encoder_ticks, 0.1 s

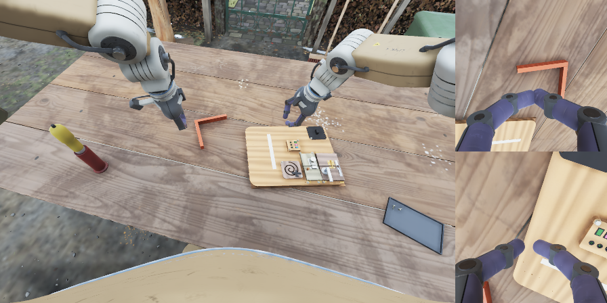R joints 91 16 -120 52 -47 18 -61, 566 -218 75, 21 20 -96, -93 -26 -26, 8, tips 0 -15 146, 0 10 147. L joints 115 11 -123 96 -54 4 10, 470 128 176, 27 -6 -96, 93 26 25, 0, tips 0 8 143, 0 -1 141. Torso joints 500. Base. Head 0 57. Camera 93 -1 596, 54 0 -84, 0 -100 0
3083,2233,678,2641,1515,2255,1353,8,0,-15,146,0,10,147,3352,2170,648,3141,1433,2094,2159,0,0,8,143,0,-1,141,500,0,0,2048,2047,2696

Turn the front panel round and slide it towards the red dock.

3083,2234,679,2643,1515,2254,1354,0,0,-10,146,0,4,147,3277,2162,624,3122,1467,2027,2147,0,0,-14,130,0,29,120,500,0,0,2048,2047,2696
